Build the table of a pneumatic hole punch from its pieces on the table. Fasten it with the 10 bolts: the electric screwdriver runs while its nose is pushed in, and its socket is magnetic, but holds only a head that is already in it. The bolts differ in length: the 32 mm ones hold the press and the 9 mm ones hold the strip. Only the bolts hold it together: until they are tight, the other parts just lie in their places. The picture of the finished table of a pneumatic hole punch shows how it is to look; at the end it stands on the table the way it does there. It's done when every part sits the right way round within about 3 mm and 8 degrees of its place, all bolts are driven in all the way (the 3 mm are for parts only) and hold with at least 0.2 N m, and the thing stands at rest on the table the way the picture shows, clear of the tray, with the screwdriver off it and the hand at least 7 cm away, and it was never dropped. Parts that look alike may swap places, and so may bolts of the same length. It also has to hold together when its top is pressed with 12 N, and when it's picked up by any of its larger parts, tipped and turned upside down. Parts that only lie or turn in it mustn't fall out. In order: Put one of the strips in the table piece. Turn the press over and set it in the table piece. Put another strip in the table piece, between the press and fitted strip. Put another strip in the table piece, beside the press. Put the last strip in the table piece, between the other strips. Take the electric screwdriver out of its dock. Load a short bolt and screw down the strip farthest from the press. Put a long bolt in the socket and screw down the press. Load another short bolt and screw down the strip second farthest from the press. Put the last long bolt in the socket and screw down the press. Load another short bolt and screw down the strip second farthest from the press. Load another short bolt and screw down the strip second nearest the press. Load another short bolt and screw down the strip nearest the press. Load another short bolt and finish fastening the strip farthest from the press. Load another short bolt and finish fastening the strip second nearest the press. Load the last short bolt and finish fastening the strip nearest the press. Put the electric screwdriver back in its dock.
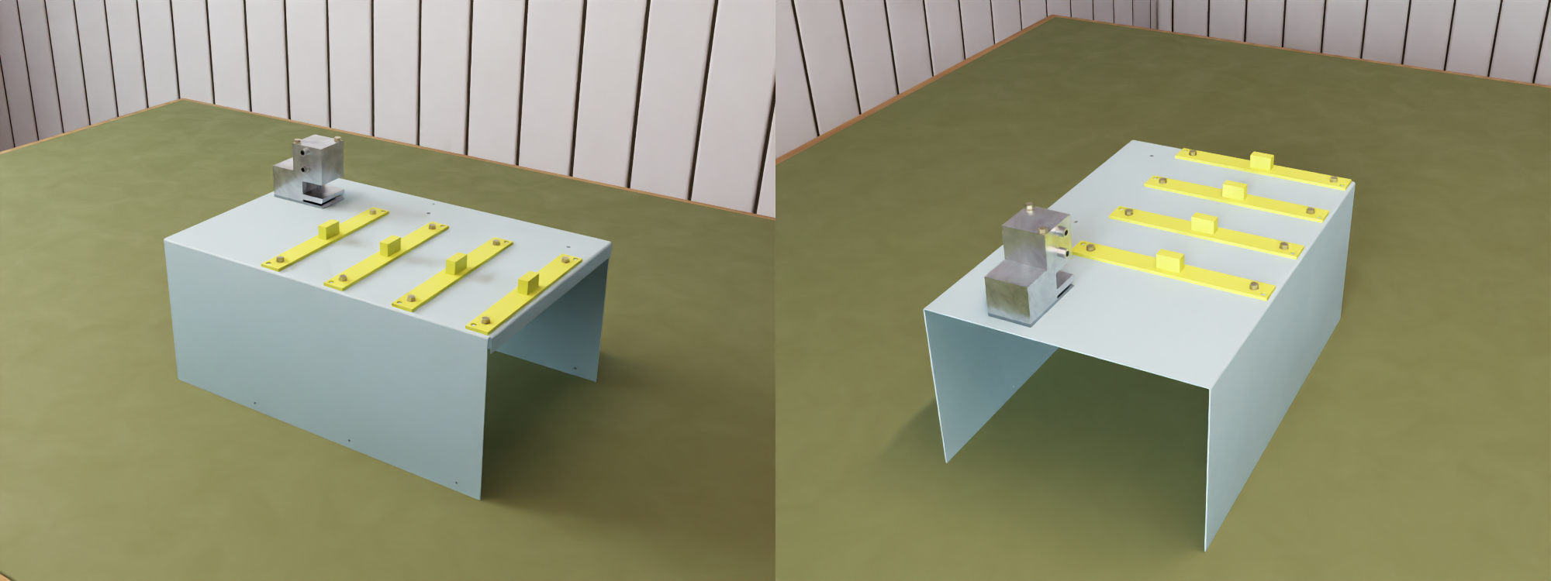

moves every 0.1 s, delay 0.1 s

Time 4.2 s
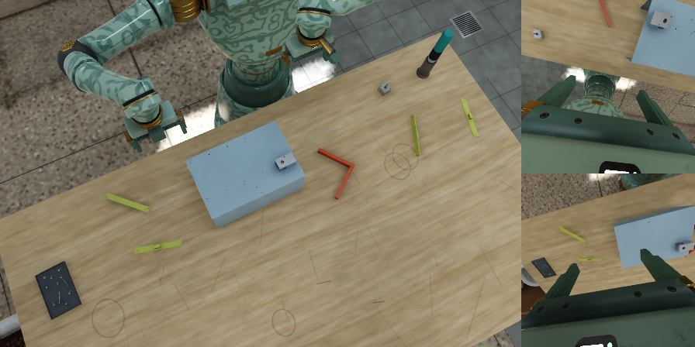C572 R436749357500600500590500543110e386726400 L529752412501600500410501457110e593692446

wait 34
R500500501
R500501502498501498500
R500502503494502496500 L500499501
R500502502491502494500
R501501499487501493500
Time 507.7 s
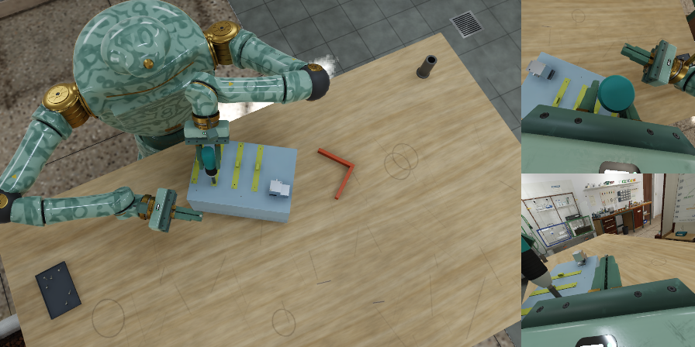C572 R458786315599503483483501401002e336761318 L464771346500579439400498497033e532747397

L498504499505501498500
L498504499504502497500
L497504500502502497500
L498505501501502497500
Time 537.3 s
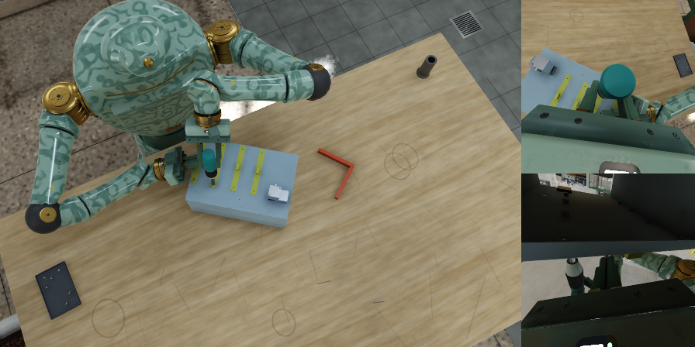C572 R461793362596476516494539592002e357773313 L464770347498579438400496498033e533748398

hold
hold
hold
hold
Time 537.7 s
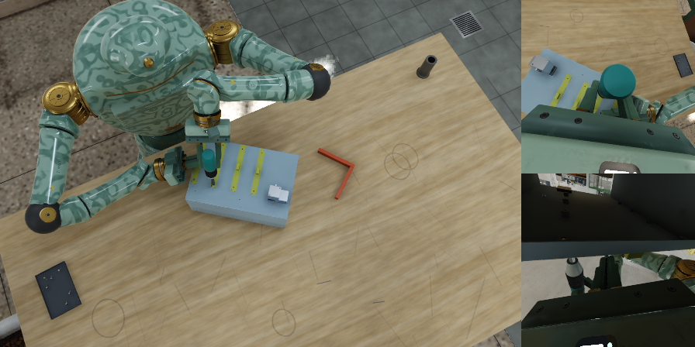C572 R461793362596476516494539592002e357773313 L464770347498579438400496498033e533747398

hold
hold
hold
hold
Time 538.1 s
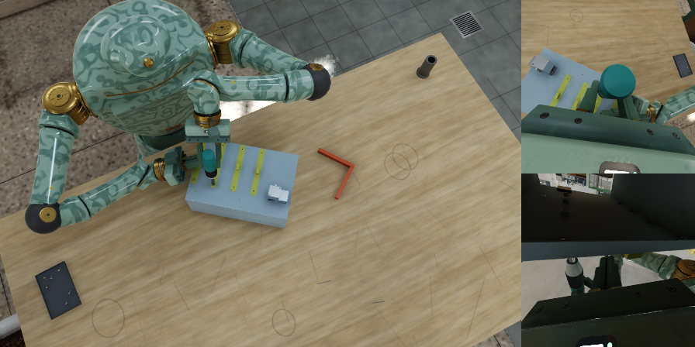C572 R461793362596476516494539592002e357773313 L464770347498579438400495498033e533747398

L500500500
L499498501500500500500
L499498501500500500514
L499498501500500500508
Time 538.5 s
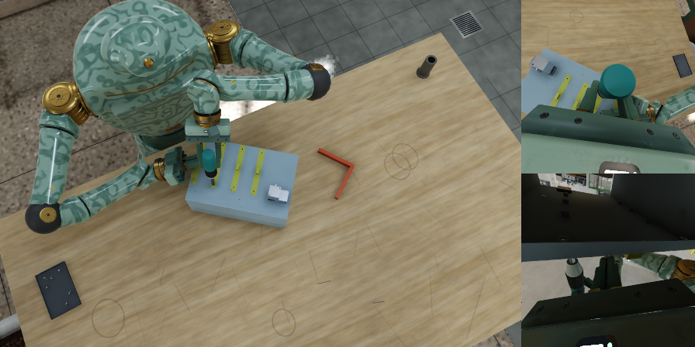C572 R461793362596476516494539592002e357773313 L464770347498578438400496498033e533747398

hold
hold
hold
hold
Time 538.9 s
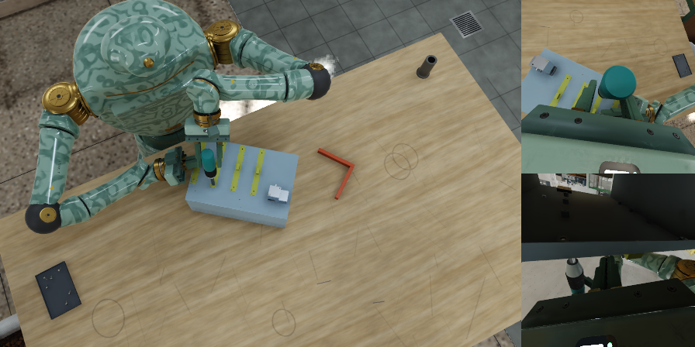C572 R461793362596476516494539592002e357773313 L464770347498578438400496498041e533747398

L499499500501500500500
L499500499503500500500
L499501498505500500500
L499501498507501500500
